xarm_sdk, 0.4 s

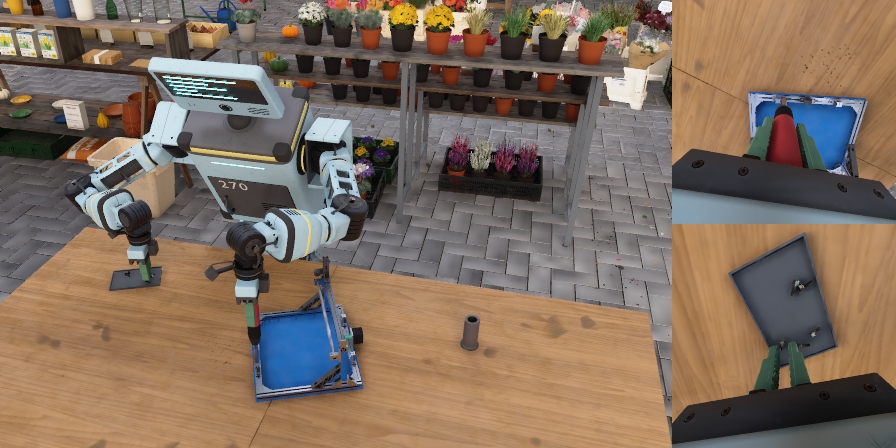R 383 -233 33, -1 -1 -100, -97 -25 1, 14. L 642 227 180, 5 0 -100, -97 -26 -5, 31. Base. Camera 1747 778 1190, -81 -25 -53, -28 96 -2
right.set_servo_cartesian([383.4, -233.3, 33.2, 179.5, -0.6, -75.4])
right.set_gripper_position(105)
left.set_servo_cartesian([642.0, 227.4, 180.2, -177.4, -0.8, -75.1])
left.set_gripper_position(241)
base.move(0.0, 0.0, 0.0)

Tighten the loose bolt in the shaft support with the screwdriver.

right.set_servo_cartesian([383.7, -233.3, 33.0, 179.4, -0.6, -75.4])
left.set_servo_cartesian([642.4, 227.2, 181.9, -177.6, -0.6, -75.0])
left.set_gripper_position(0)
